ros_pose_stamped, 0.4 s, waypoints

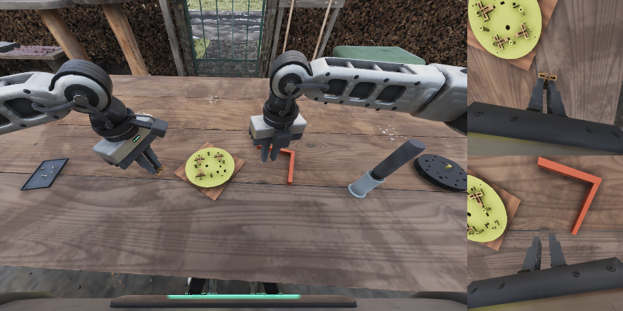R 384 -95 106, -1 -1 -100, 18 -98 0, 15. L 349 203 108, 1 -9 -100, -93 37 -5, 8. Base. Head 0 50. Camera 117 0 428, 64 0 -77, 0 -100 0
right_pose: {position: {x: 0.3842, y: -0.0946, z: 0.1058}, orientation: {x: 0.996, y: 0.092, z: -0.005, w: 0.002}}
right_gripper: {position: 0.0151}
left_pose: {position: {x: 0.3489, y: 0.2029, z: 0.1075}, orientation: {x: 0.560, y: -0.828, z: 0.041, w: 0.020}}
left_gripper: {position: 0.0083}
base: {forward: 0.0000, left: 0.0000, turn_left: 0.000}
head: {pan: 0.000, tilt: 0.874}

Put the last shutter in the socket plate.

right_pose: {position: {x: 0.3843, y: -0.0945, z: 0.1056}, orientation: {x: 0.996, y: 0.092, z: -0.006, w: 0.002}}
left_pose: {position: {x: 0.3841, y: 0.1153, z: 0.0972}, orientation: {x: 0.313, y: -0.947, z: 0.064, w: 0.007}}
left_gripper: {position: 0.0061}
base: {forward: 0.0000, left: 0.0001, turn_left: 0.000}
head: {pan: -0.001, tilt: 0.872}
